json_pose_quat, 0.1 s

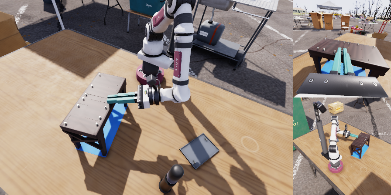R 398 39 207, 49 -85 -17, -87 -50 -3, 6. Camera 645 293 619, -59 -28 -76, -49 87 7
{"arm": {"position": [0.398, 0.039, 0.207], "rotation": [0.313, 0.657, -0.392, 0.562], "gripper": 0.006}}

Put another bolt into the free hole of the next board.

{"arm": {"position": [0.398, 0.038, 0.205], "gripper": 0.003}}
